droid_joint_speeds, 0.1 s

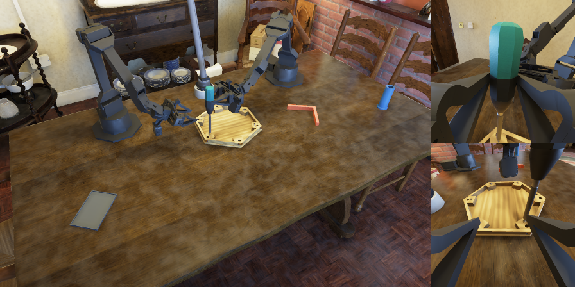R joints 24 -6 144 89 51 -130, 284 -198 872, 7 88 -48, 100 -7 0, 66. L joints 59 32 86 137 32 37, 340 -136 959, 17 -98 -5, -98 -17 1, 34. Camera 1238 -594 1619, -66 35 -66, 47 88 0

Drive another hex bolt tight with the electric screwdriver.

[0.00, 0.00, 0.00, 0.00, 0.00, 0.00, 0.01, 0.00, 0.00, 0.00, -0.03, 0.00, 0.02, 0.64]
